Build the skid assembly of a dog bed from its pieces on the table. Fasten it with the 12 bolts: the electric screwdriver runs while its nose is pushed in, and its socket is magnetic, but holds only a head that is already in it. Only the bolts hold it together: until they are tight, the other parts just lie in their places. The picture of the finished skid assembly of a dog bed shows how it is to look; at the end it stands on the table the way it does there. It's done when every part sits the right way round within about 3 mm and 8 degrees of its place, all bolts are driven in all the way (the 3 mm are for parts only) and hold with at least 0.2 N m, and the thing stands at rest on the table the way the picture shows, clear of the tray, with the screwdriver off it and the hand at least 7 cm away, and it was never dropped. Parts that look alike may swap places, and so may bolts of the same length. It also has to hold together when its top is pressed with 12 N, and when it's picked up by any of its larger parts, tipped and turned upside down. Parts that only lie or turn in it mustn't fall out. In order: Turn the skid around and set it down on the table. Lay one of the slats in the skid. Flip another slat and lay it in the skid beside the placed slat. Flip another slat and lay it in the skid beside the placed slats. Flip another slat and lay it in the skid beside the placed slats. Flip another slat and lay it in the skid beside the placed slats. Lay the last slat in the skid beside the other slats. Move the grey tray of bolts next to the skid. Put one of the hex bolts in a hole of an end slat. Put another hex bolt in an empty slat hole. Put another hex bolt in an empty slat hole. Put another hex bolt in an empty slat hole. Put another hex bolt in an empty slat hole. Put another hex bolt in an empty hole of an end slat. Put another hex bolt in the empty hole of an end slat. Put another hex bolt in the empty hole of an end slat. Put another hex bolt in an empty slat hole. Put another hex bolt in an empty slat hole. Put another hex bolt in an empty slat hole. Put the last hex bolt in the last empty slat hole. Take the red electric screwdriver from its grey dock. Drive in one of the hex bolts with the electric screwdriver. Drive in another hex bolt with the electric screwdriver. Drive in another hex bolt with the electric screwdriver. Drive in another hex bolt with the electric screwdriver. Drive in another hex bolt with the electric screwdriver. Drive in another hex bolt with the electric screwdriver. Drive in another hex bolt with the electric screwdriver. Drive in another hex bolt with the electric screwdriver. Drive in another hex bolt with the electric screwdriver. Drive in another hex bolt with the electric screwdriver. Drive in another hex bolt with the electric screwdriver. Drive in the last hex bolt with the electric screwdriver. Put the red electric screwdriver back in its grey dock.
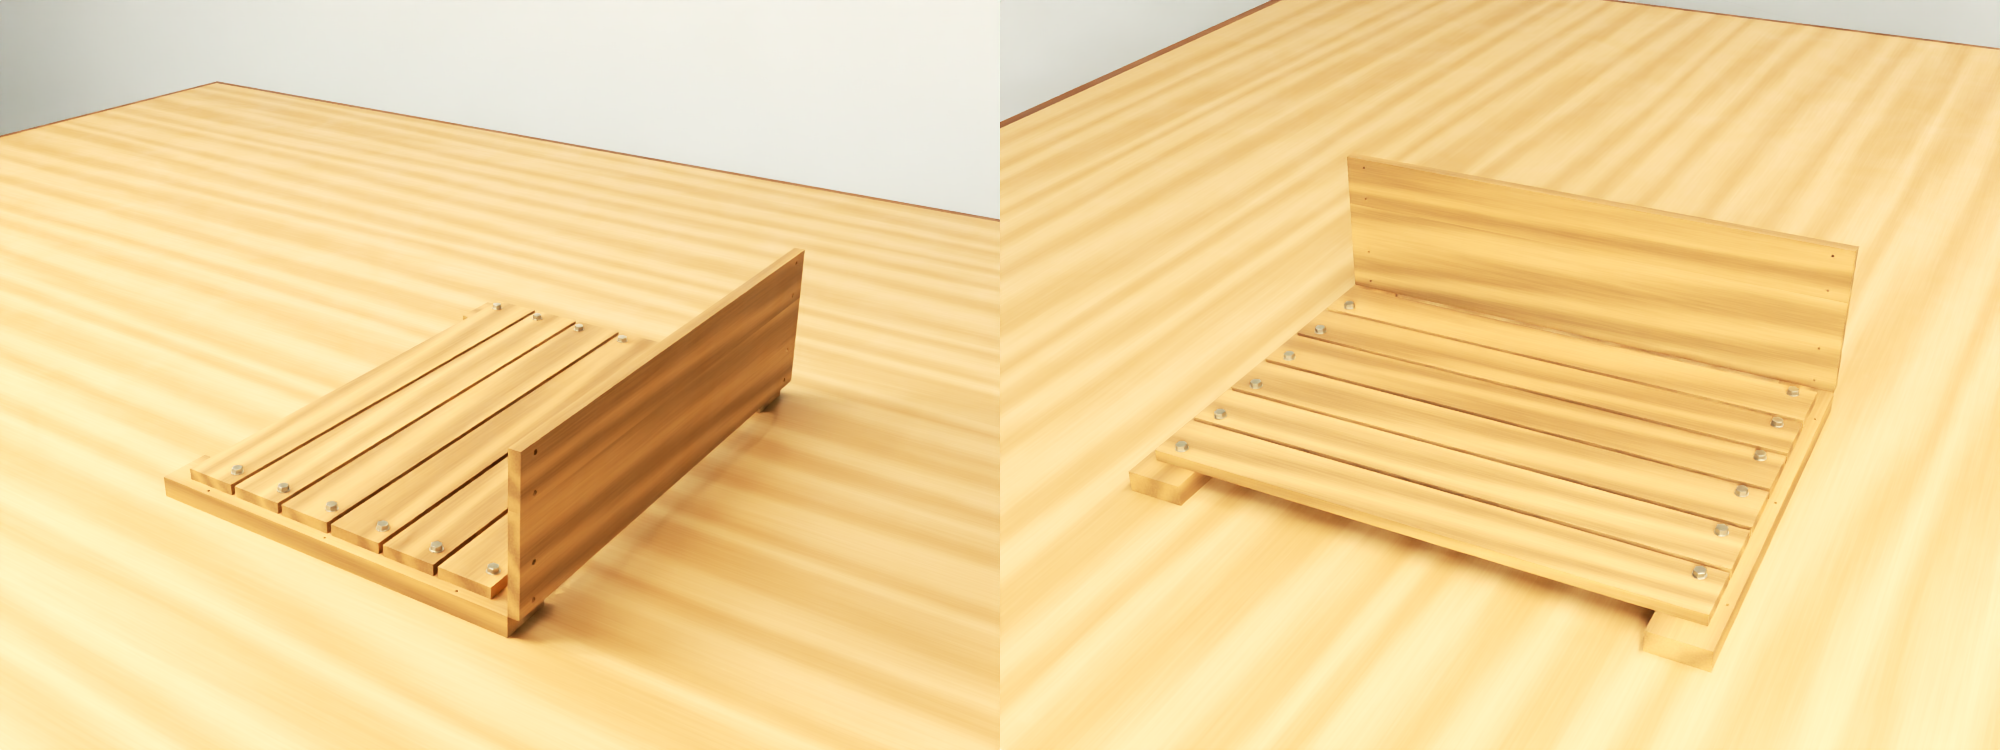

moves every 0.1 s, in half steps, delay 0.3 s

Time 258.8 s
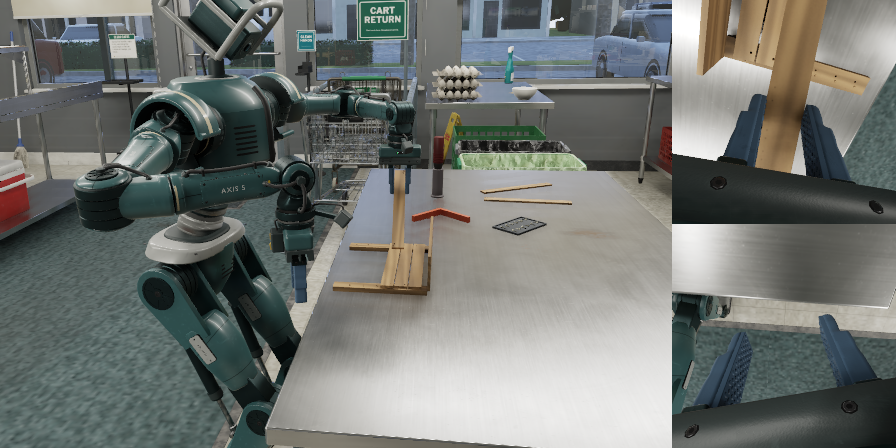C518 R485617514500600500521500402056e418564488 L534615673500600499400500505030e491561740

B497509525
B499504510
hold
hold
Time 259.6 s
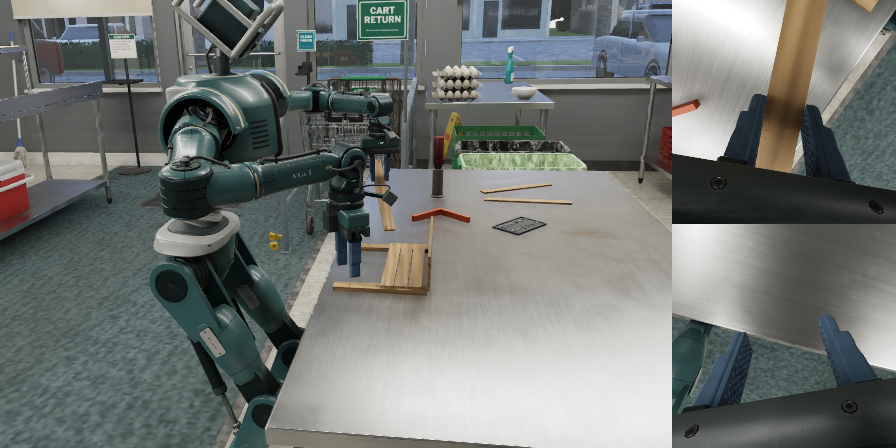C518 R501617534500600499536499407056e435564496 L525615699500600499401500489030e476561755

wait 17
R500500503502500501500 L500496500
R503500515510504503500 L500478500
R505498528519510506500 L500456497499498502500
R505498534522512508500 L502448483498492509500
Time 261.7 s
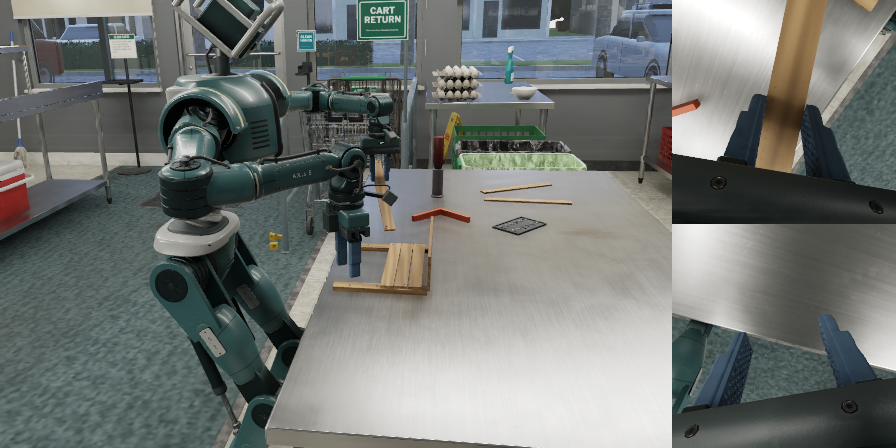C518 R501617535500600500536500407056e436564497 L525614699500600499401500489030e476561756

R504500535523512510500 L503452466498484517500
R506500536525512508500 L505468454497478521500
R507498535525512505503 L506484450495474525500
R506498536525512505500 L506496450492472525500
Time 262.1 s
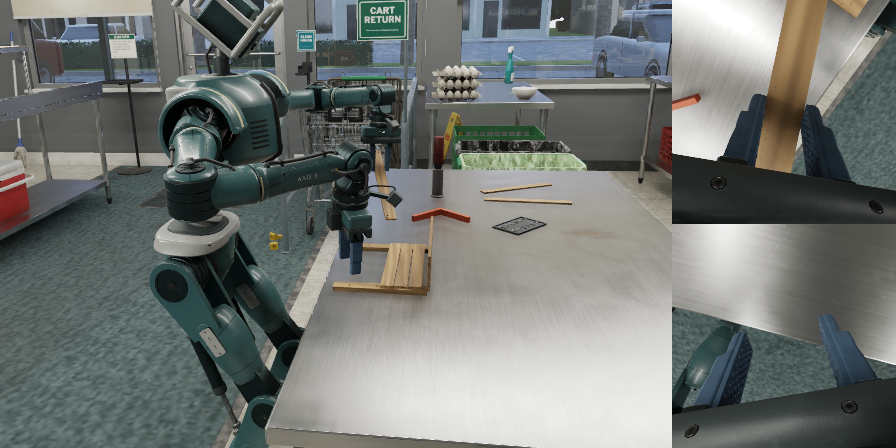C518 R502616542495599516528517406056e438566497 L525604696494600498402493483030e481560753

R507500538525510505496 L506500450492474525500
R508500536525510505500 L506500450489474525500
R507500535523512504500 L503500450488474524500
R507498535524512502500 L503500450486474522500
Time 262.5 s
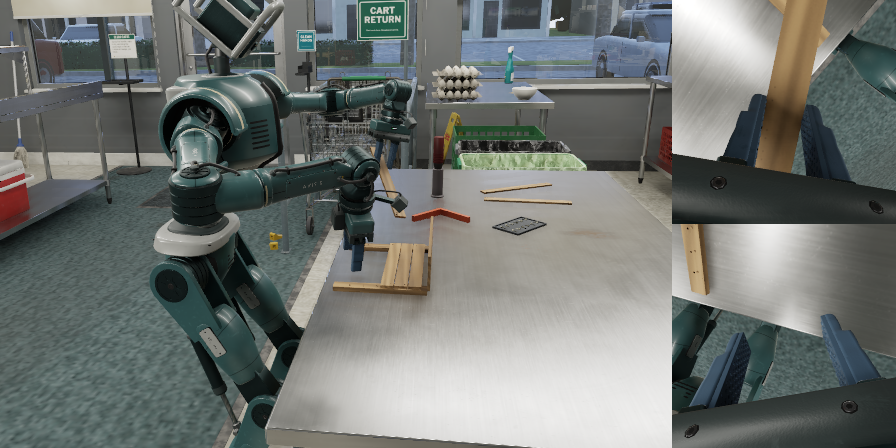C518 R503616550493594535519535408057e439568498 L527602684476597490410474464030e492563745

R507498535524512502500 L506502450486474522500
R508498536524512502500 L507502448485474521500e516508482
R508500536524512502500 L506500447483472520500
R507500535526510501503 L505500449483472520500
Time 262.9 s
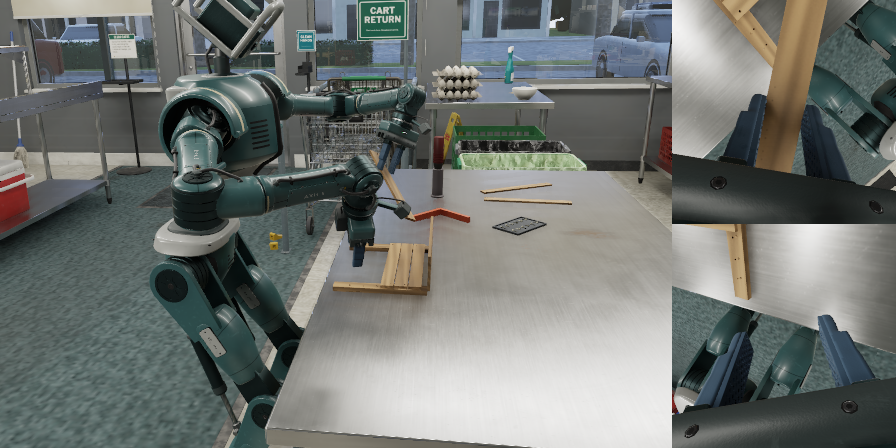C518 R505616557494585552509552415054e439570498 L528602673462589475425455451030e497566739

R506500536526510501500 L503500450482474518500
R506498536526512501500 L505498451480474517500
R506496536524512500495 L506500450480474517500
R507498535524512500500 L505500449478474516500
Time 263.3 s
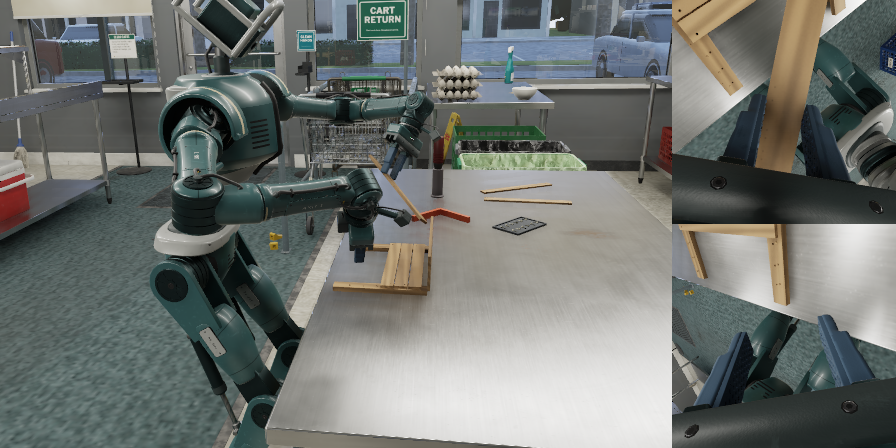C518 R507616565498574567502568426057e438572498 L529602661457578455445438444030e499569737

R508498536525512498500 L505500449478474516500
R508498536525512498500 L505500449478472513500
R506498536525512498500 L505502449477472512500
R507498535524512497500 L505500451477474512500
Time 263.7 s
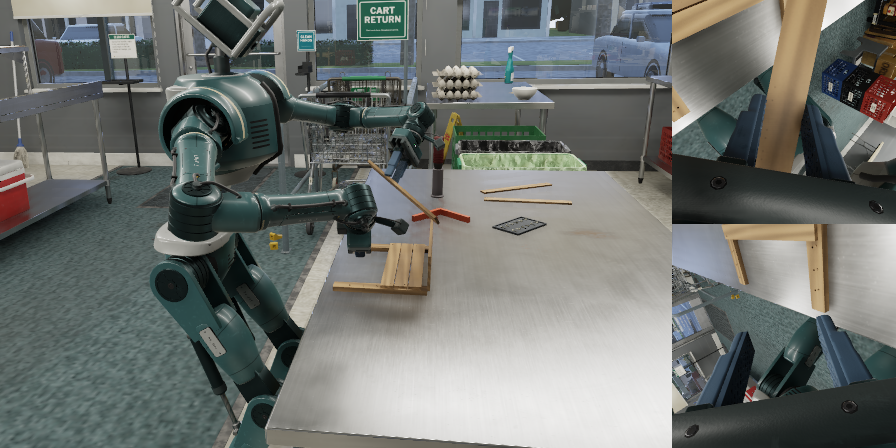C518 R508615574505560580496580441052e437575499 L530602650458564436465423446030e498574736

R507498535524510497500 L506498450475474510500e488522505
R507498535524510497500e496518505 L505500449474474509500
R507498535525512495503 L505500449475472508500
R507498535524512494500 L507498448474472506500
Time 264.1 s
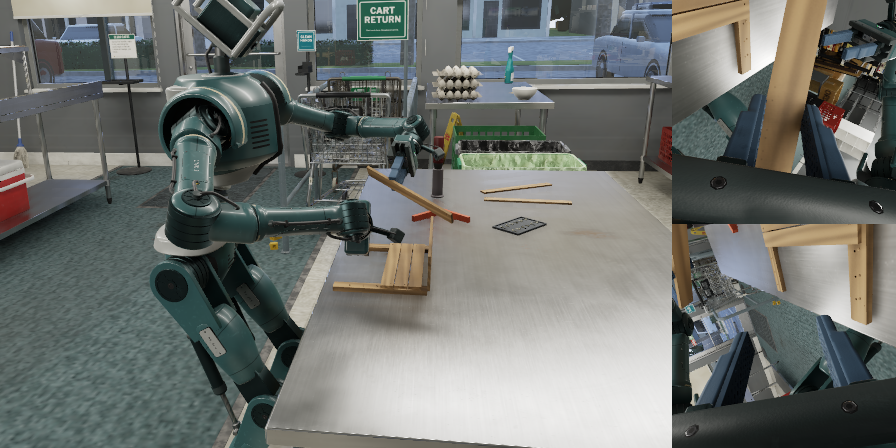C518 R510615581513543589493590457052e436579500 L531601638469548418483412456030e495580736

R506500536524512494497 L505500449474474506500
R507500538524512494500 L505500449473474503500
R506498536524512494497 L505500449475474502500
R506498536524512494500e484558528 L503504450473474501500
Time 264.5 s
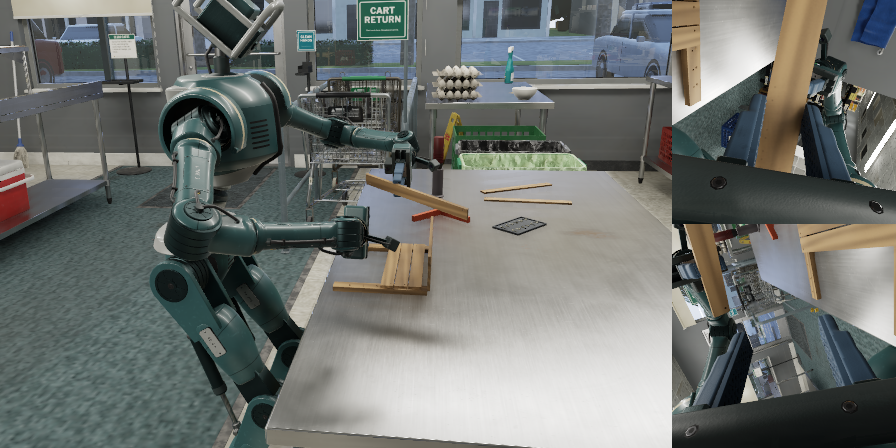C518 R511615589523526594494597475053e434585502 L533601627485529405496404472030e492587736

R506500536522510493500 L505510451474474499500
R510500538518508494500e489562541 L505526457477476499500
R513498537511506496500e494554540 L503542466482480500500
R513500537505504497500 L501550480490488499500
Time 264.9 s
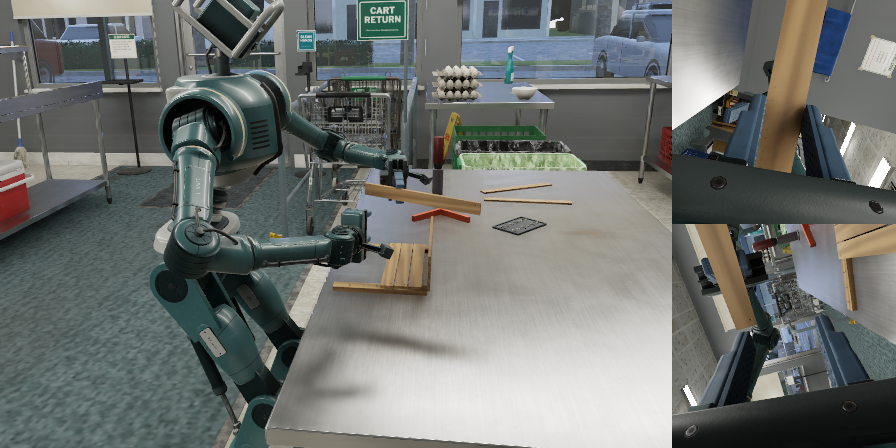C518 R513615598532507594497600493050e432597508 L534602616504509400500400491030e487598731

R513500537 L500546494
R511500536 L502528501
R511500530 L500510500
R506500518502500501500
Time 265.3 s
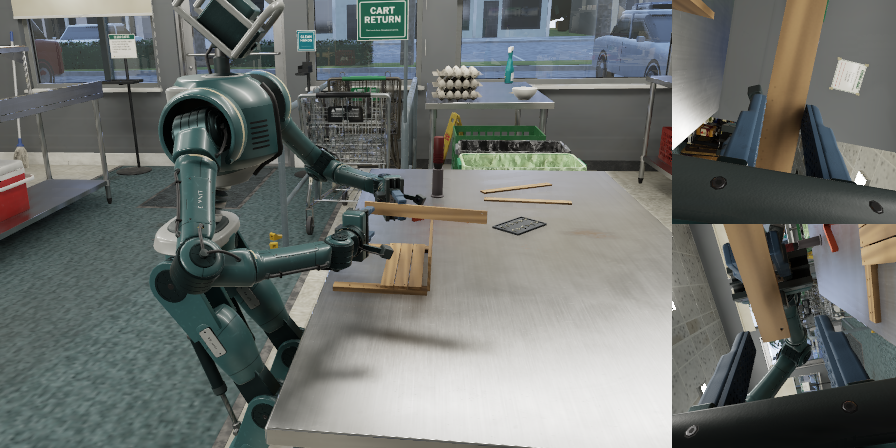C518 R516614606535501594499600499050e433606515 L534612611514500401500400500030e480609724

hold
hold
hold
hold
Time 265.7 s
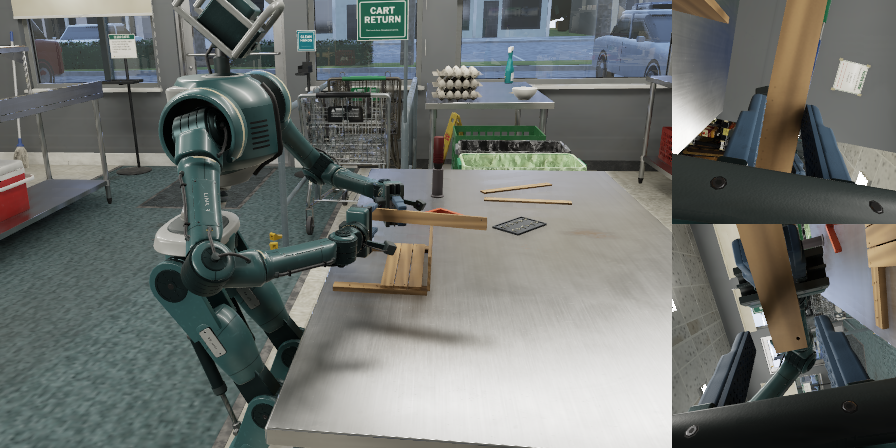C518 R517614610535501594499600500050e436607517 L534613611514501401500400499030e480610724

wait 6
R503500503500500500496
R510500513
R514500523498500499493
R516500527
R514500523500502497500
R508500512
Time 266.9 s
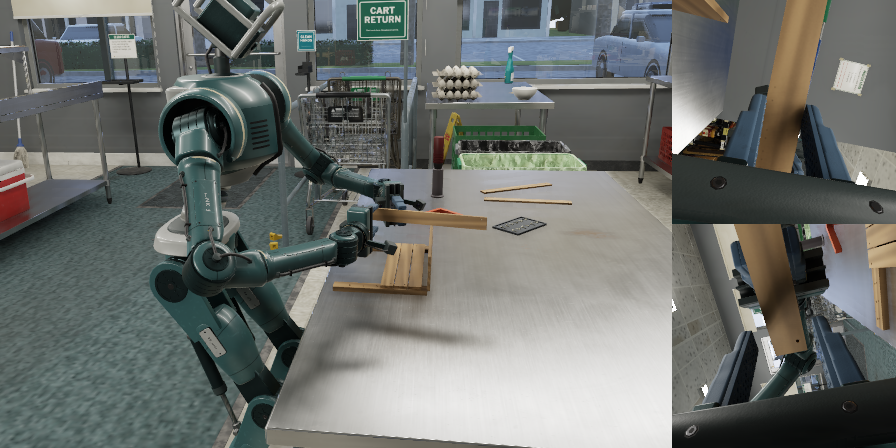C518 R518614612535501594499600499042e438608519 L534613611514501401500400499030e480610724

R502500504500500500500
R500500500
R500500500500500500460
R500500500500500500460
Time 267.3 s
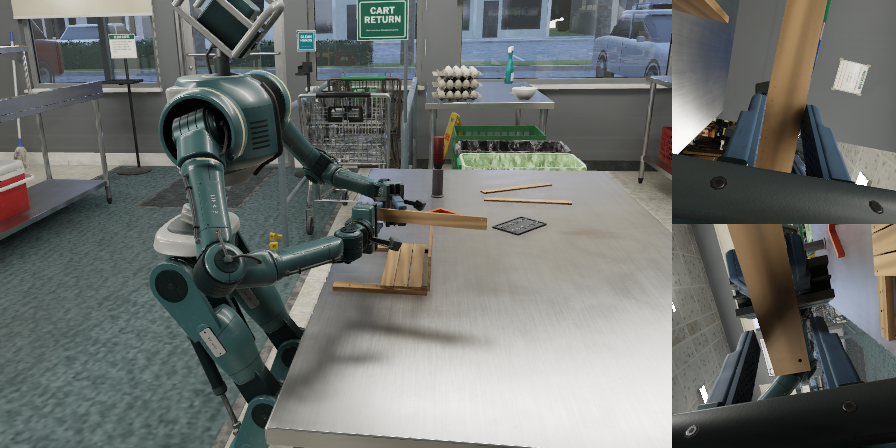C518 R521614616536501593501600499042e441610521 L534613611514501401500400499030e480610724

R498500499500500500461
hold
R500500500
hold
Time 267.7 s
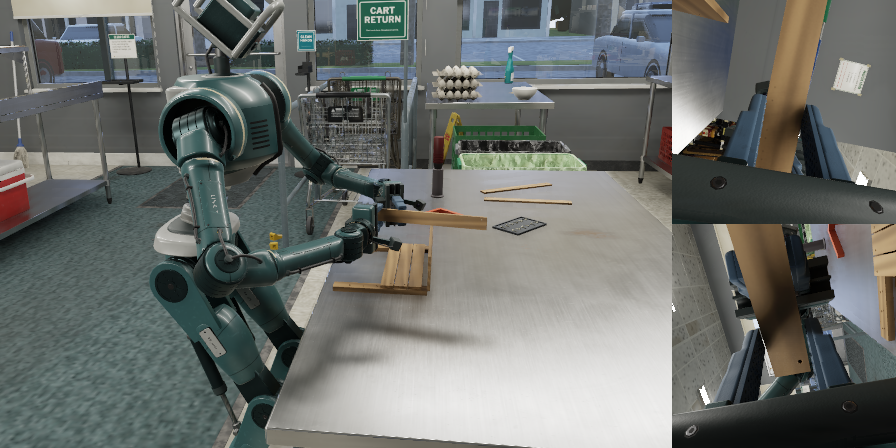C518 R521614616535501593500600499030e441610521 L534613611514501401500400499030e480610724

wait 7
L502500501500500500514
L502500501500500500512
L500500500
hold
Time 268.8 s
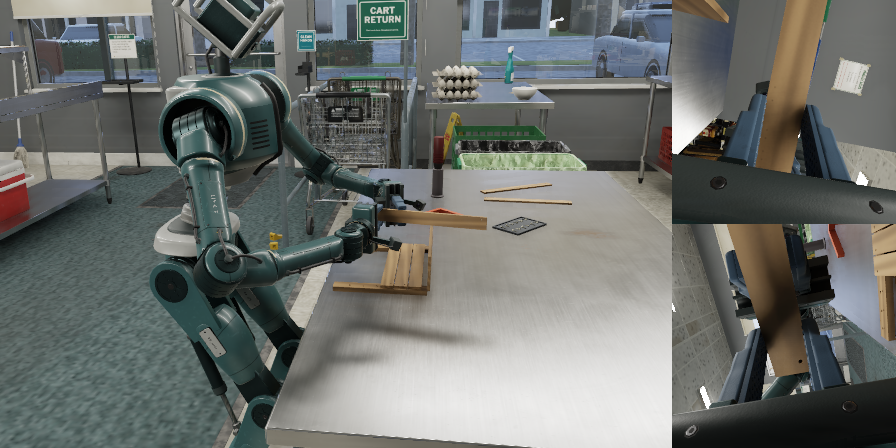C518 R521614616536501593500600499030e441610521 L534613611514501401500400499034e480610724

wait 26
L500500500500500500506
L498500514
L496500536500500500510
L492500559503502500500
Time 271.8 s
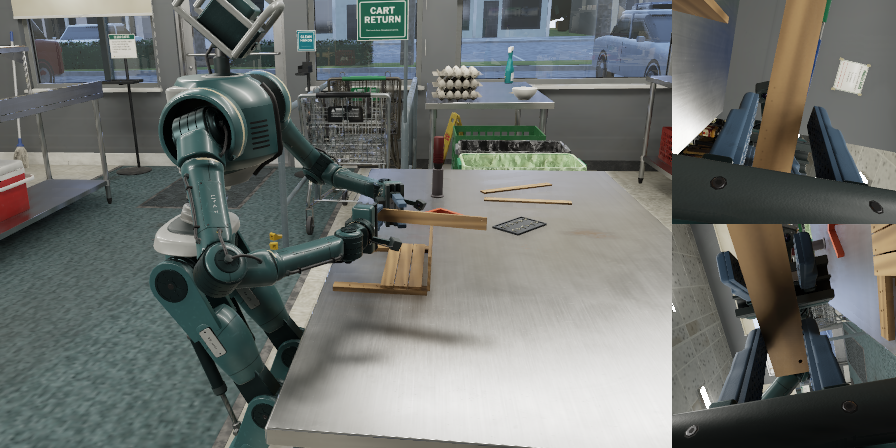C518 R521614616536501593500600499030e441610521 L534613611514501401500400499042e480610724

L489502575507506501500e480464557
R498502499493492502500 L489500580516510503500
R498506496483482504500 L491502574526514504500
R498508493476476506500 L494504566531516500500
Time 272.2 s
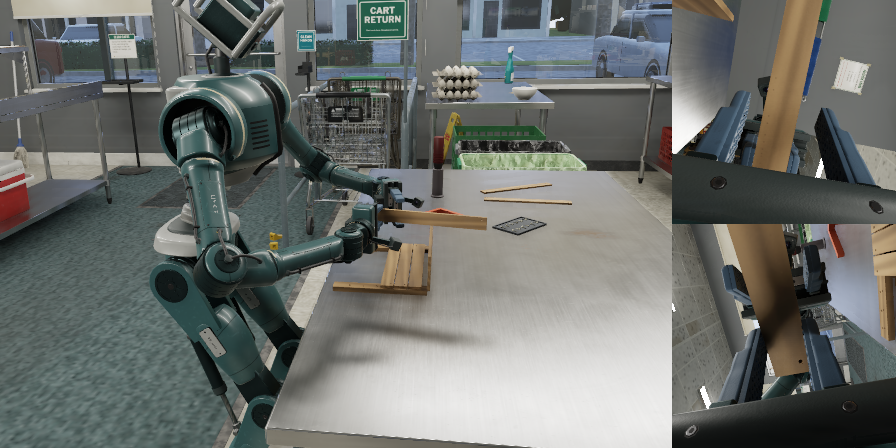C518 R521614616535501593500600499030e441609521 L533613621512502401501400498054e476606733

R498510493475474508500 L496502557534516500505
R497508495474474506500e554454486 L496502554534518500500
R498508496473474503500 L496502554533518499500
R498508496475474502500 L496502554533516499497
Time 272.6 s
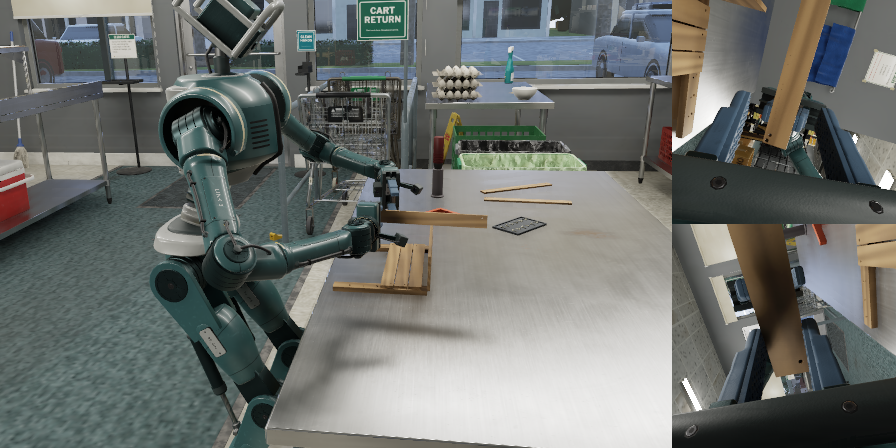C518 R520616615522514597498599486030e450601517 L531614637502522403501403478054e478591744

R498508496473474501500 L495502551532516496500
R500508494474476499500 L495502551532518496500
R500508494474476499500 L497502553532518496500
R497508495474474496500 L494502553532518493500
